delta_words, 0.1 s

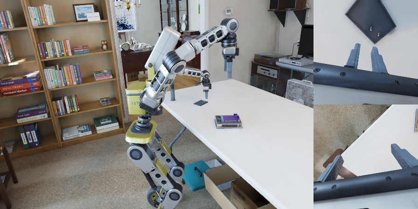R 312 303 1115, 0 100 1, 16 -1 99, 110. L 381 748 1990, 7 99 13, 22 -14 97, 26. Base. Camera 1580, -3 37 93, 100 8 0

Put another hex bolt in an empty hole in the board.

R right 0 L left 14 down 11 away 33 tipnear 6 ccw 10 tipleft 2 B500500500
